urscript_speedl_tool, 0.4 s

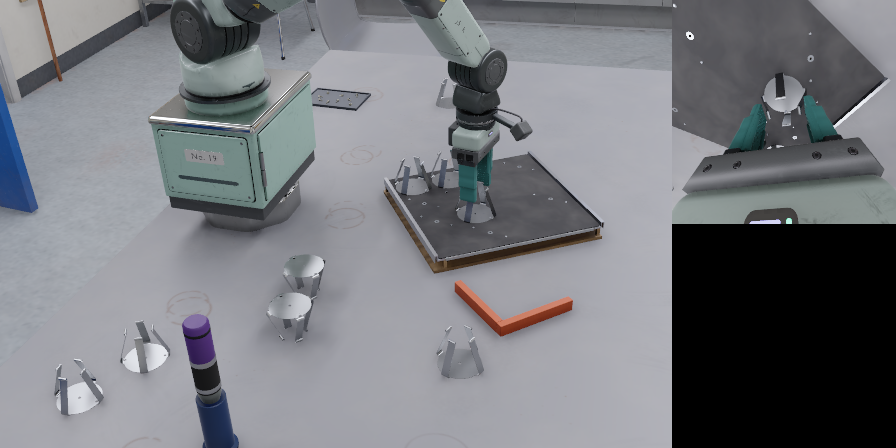R 194 727 1276, 0 100 0, -52 0 -85, 54. Camera 812, -4 52 85, 100 7 0

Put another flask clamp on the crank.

speedl(in_tool([0.018, 0.050, -0.052, 0.00, 0.00, 0.46]), a=5)
rq_move(80)
